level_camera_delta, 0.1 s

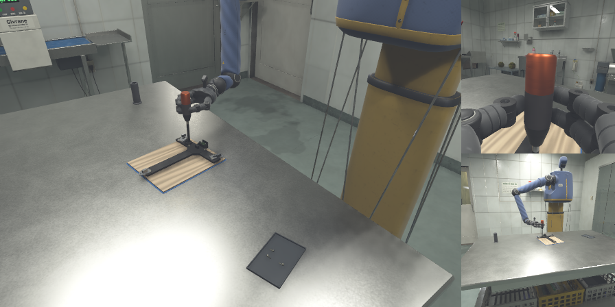R -168 494 1096, -42 0 -91, -91 1 42, 27, tips 0 -25 176, 15 24 178, -15 24 178. Base. Camera 669, 0 54 84, 100 0 0

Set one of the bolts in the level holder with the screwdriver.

R500502500500500500485t500520492i500483494m500484494 B500500500
